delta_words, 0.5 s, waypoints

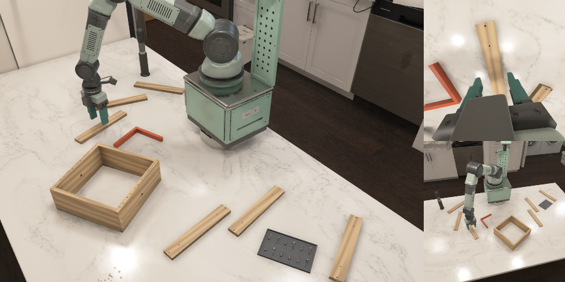R -443 862 1233, 0 100 0, -81 0 59, 57. Camera 913, 0 62 78, 100 0 0

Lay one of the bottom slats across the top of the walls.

R right 1 down 33 away 8 tipaway 0 close 5
